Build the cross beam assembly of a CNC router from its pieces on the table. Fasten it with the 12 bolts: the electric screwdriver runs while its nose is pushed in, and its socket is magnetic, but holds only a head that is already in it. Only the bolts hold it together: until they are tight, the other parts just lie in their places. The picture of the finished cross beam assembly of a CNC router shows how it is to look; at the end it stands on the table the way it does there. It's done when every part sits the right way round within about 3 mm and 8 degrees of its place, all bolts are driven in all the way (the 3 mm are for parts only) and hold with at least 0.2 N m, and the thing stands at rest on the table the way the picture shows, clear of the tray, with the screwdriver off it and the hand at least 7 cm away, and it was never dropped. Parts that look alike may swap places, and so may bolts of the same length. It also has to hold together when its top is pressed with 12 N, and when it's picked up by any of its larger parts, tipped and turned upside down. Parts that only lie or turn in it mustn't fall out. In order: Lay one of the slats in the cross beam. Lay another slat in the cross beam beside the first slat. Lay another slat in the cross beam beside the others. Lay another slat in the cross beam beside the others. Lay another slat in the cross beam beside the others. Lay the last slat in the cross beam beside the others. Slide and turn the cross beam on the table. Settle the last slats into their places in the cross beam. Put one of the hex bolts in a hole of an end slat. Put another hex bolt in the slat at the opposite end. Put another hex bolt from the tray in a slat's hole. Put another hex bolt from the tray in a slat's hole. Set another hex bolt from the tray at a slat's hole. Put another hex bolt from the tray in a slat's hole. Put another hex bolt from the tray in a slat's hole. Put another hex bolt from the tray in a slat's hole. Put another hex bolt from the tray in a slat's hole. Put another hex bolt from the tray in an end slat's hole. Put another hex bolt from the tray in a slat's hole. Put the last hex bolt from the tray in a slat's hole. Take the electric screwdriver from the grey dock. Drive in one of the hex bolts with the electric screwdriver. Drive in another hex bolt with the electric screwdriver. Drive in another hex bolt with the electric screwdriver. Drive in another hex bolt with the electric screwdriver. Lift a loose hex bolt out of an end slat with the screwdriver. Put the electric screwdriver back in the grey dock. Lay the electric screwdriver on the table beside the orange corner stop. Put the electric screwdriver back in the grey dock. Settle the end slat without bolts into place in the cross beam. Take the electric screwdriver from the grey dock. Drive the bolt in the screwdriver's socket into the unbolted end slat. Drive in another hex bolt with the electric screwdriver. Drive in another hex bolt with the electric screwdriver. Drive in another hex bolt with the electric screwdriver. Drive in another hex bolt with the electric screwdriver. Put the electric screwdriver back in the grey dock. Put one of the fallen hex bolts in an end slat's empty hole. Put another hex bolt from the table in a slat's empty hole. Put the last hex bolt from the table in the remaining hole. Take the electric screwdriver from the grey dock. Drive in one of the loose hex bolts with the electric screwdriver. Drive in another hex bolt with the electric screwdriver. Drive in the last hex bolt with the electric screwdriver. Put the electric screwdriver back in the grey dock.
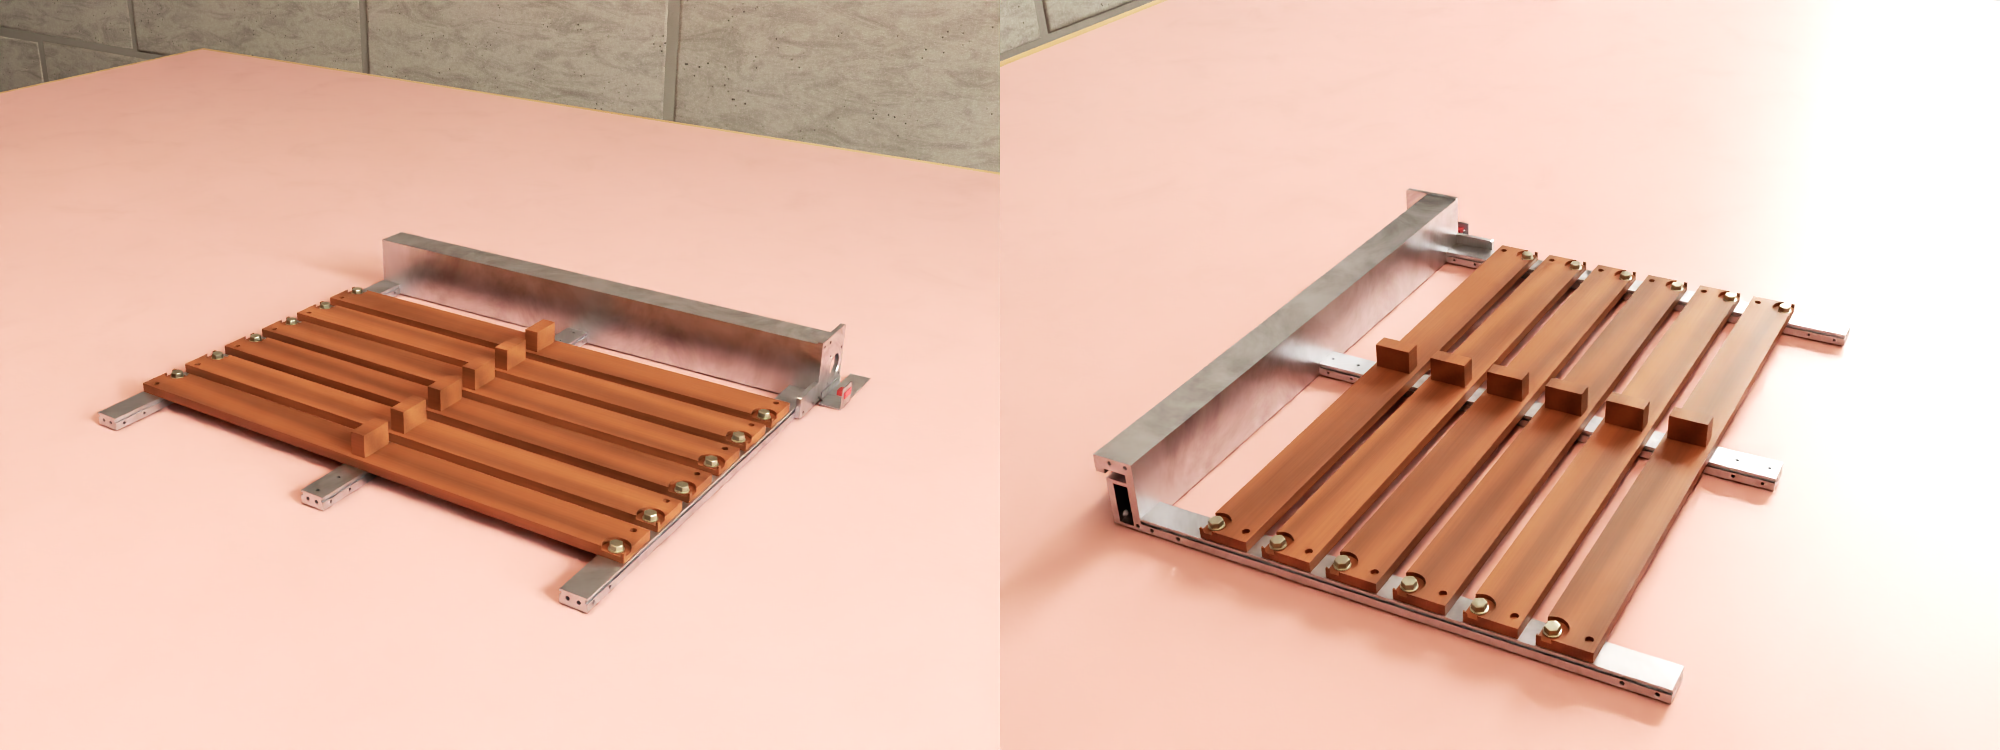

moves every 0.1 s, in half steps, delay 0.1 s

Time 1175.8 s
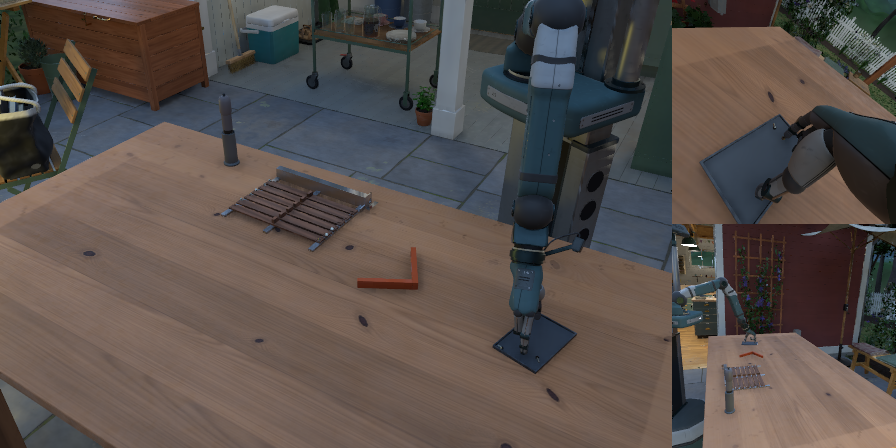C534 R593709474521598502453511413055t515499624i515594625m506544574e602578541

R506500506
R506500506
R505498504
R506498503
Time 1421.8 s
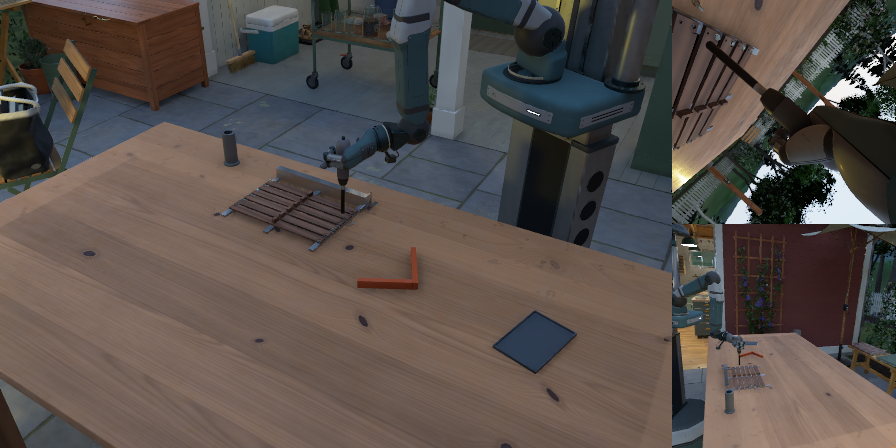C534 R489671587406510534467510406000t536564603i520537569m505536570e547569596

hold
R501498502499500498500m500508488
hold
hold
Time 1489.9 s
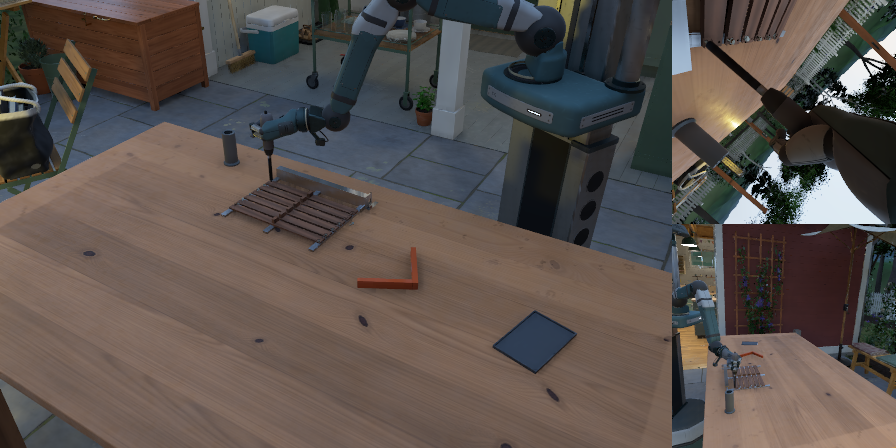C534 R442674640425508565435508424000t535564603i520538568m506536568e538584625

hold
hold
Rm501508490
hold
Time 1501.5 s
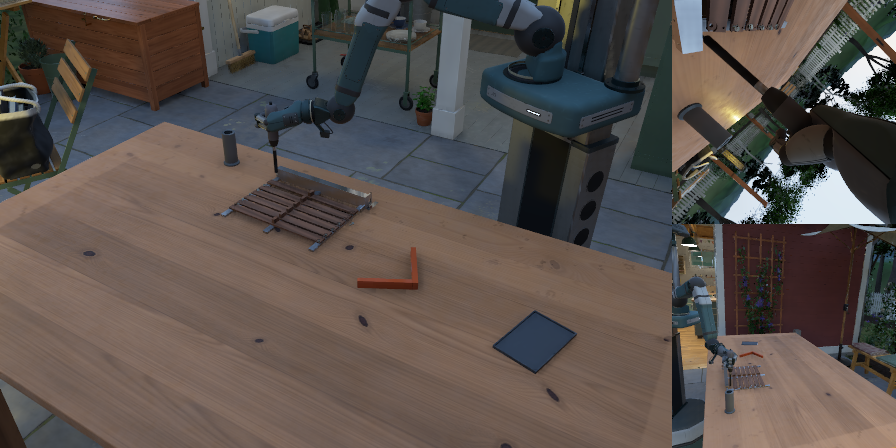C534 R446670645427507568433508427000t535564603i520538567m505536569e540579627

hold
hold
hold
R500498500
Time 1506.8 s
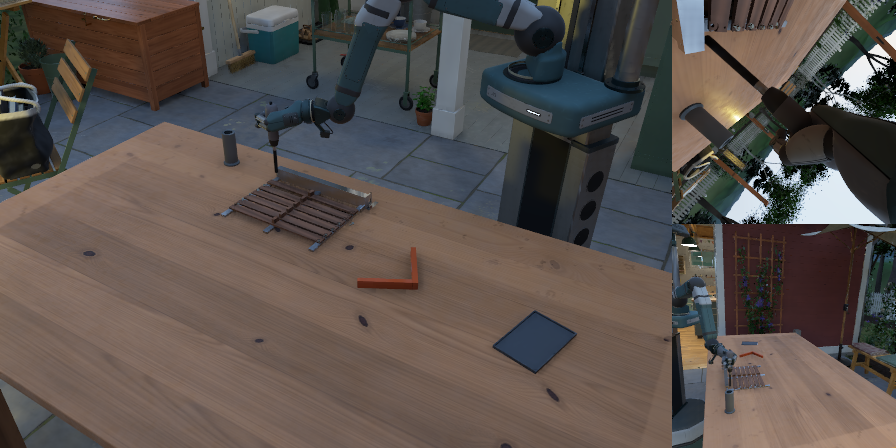C534 R446670646427507568432508427000t535564602i520538568m505536569e540579627

hold
hold
hold
hold
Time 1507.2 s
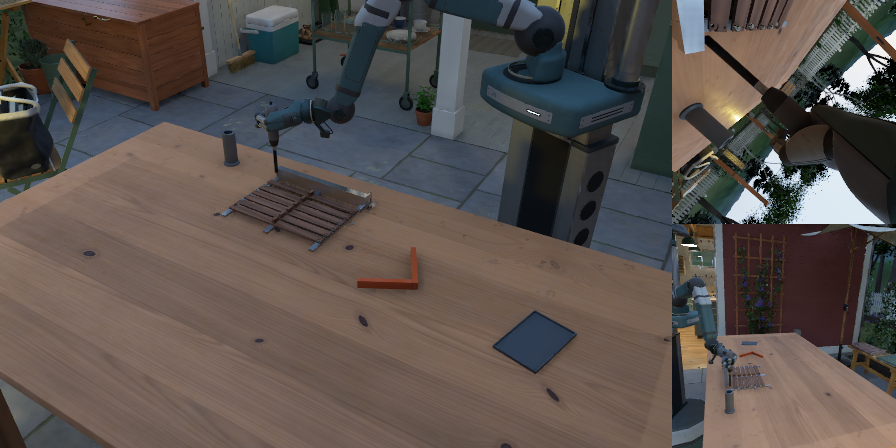C534 R446670646427507568432508427000t535564602i520538567m505536569e540579627

hold
hold
Ri501507490
hold
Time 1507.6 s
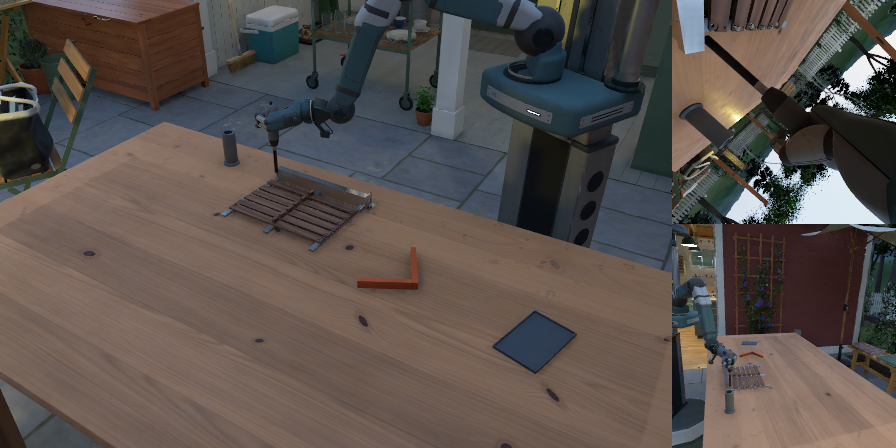C534 R446670646427507568432508427000t535564602i520538567m505536569e540579627

hold
hold
hold
hold
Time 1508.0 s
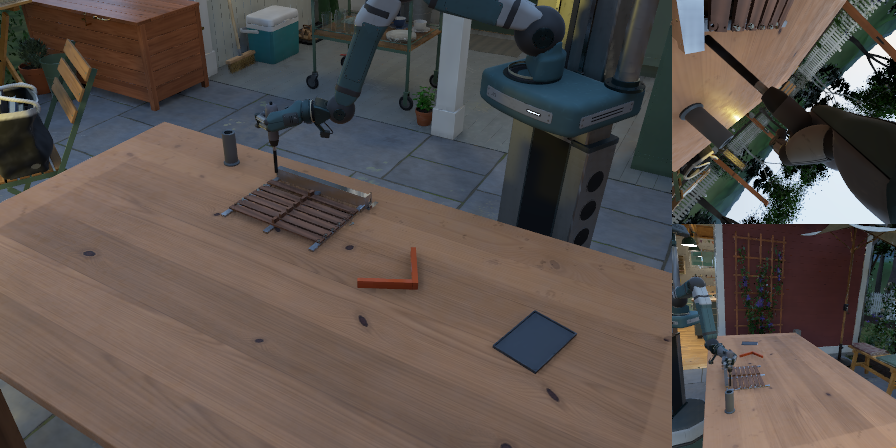C534 R446670646427507568432508427000t535564602i520538567m505536568e540579627

hold
Ri500507490
hold
hold
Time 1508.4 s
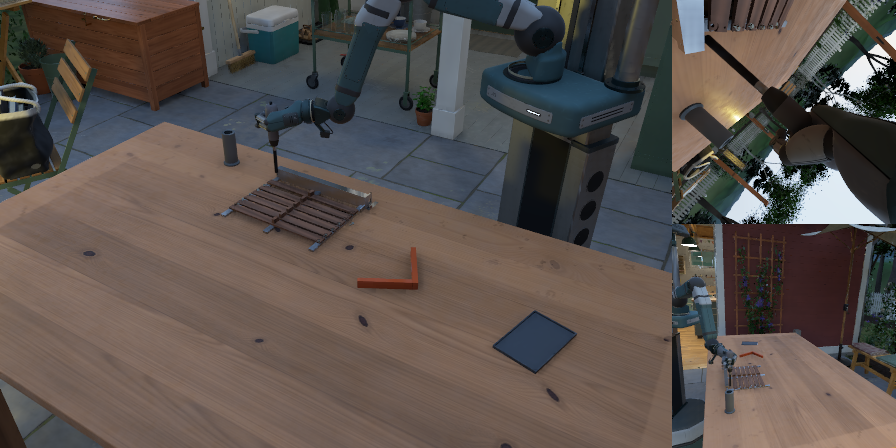C534 R446670646427507568432508427000t535564602i520538567m505536568e540579627

hold
hold
hold
hold
hold
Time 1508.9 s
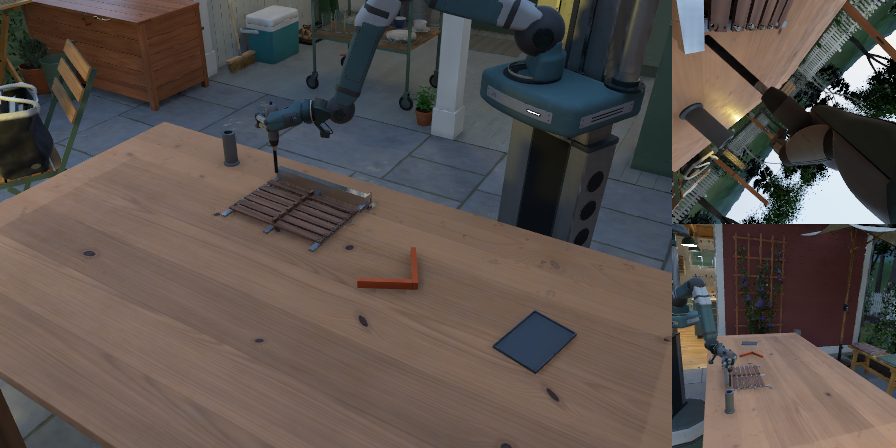C534 R446670646427507568432508427000t535564602i520538567m505536568e540579627

hold
hold
hold
hold
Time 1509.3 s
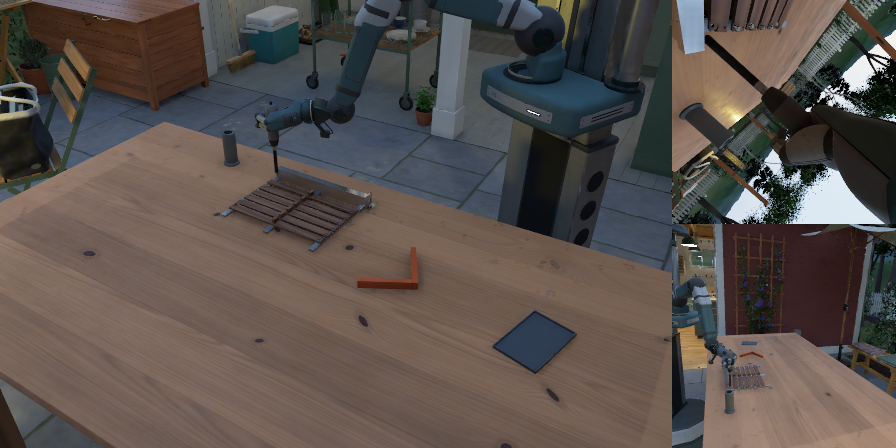C534 R446670646427507568432508427000t535564602i520538567m505536568e540579627

hold
hold
hold
hold
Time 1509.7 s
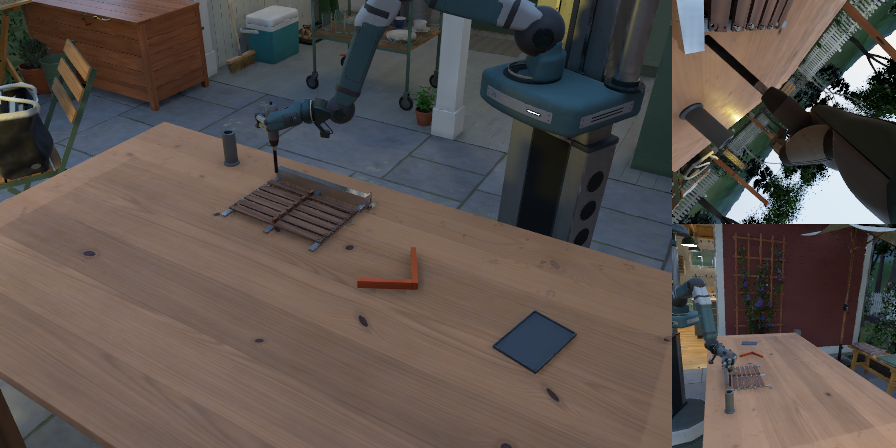C534 R446670646427507568432508427000t535564602i520538567m505536568e540579627

hold
hold
hold
hold
hold
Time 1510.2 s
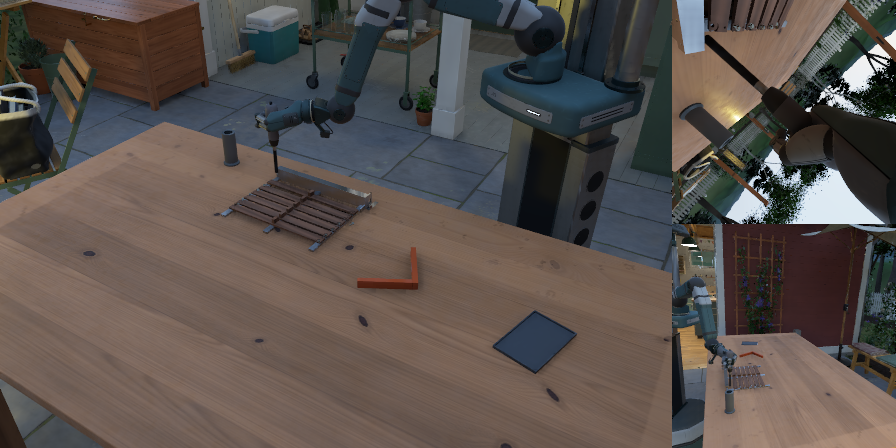C534 R446670646427507568432508427000t535564602i520538567m505536568e540579627

hold
hold
hold
hold
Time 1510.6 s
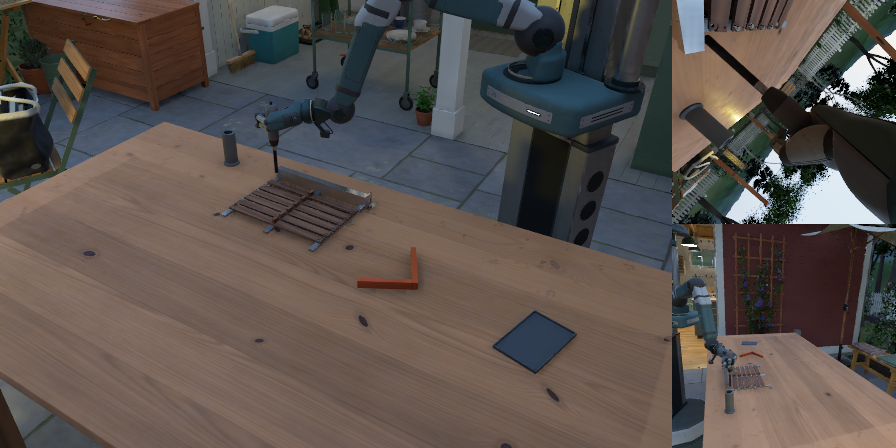C534 R446670646427507568432508427000t535564602i520538567m505536568e540579627

hold
hold
hold
hold
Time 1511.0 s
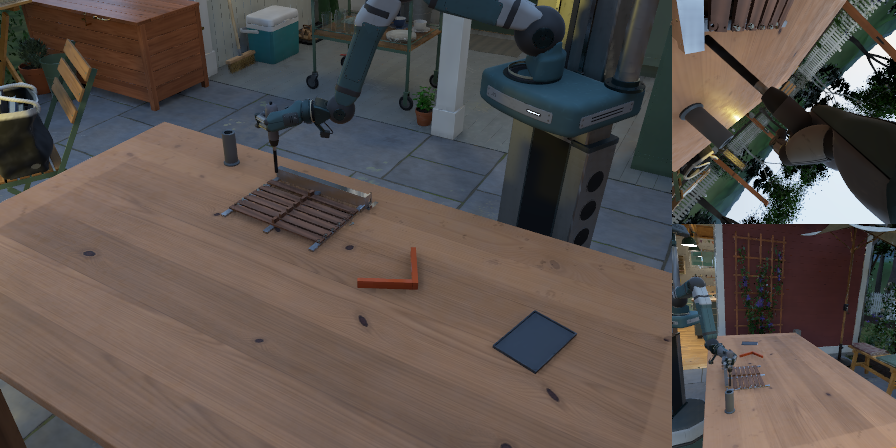C534 R446670646427507568432508427000t535564602i520538567m505536568e540579627

hold
hold
hold
hold
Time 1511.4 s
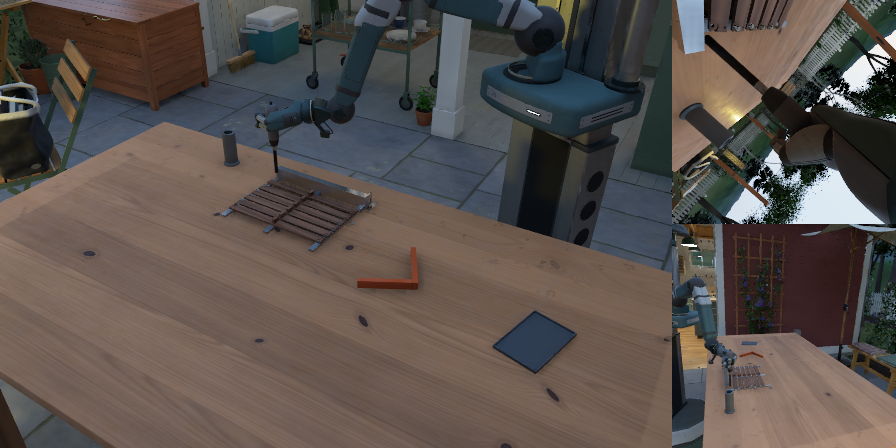C534 R446670646427507568432508427000t535564602i520538567m505536568e540579627

Rm501508489
hold
hold
hold
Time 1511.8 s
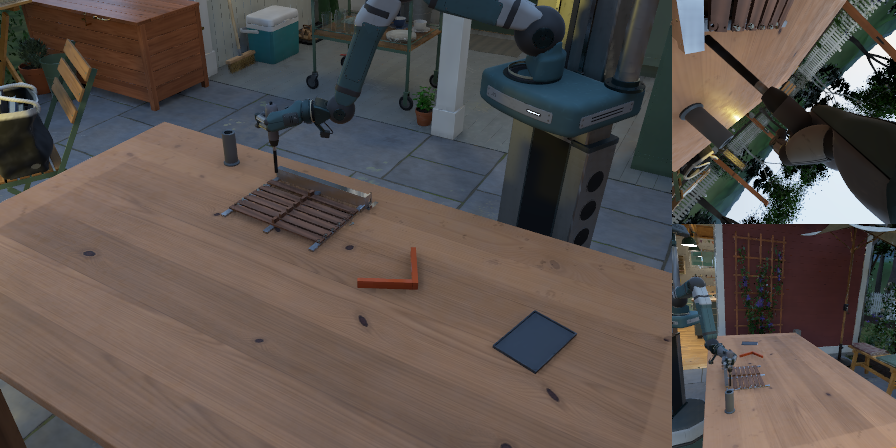C534 R446670646427507568432508427000t535564602i520538567m506536568e540579627

R500498496i500508491
R494500485500498500500m500508490
R491500475498496501500
R492502477498496501500
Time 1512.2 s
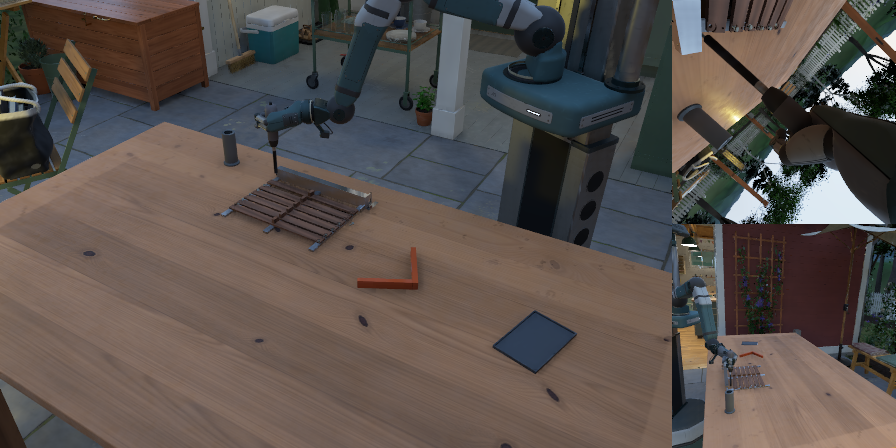C534 R445670644426507567433508426000t535564602i520538568m506536568e539580627

R495504482
R497502490500498500500
Ri500507490
hold
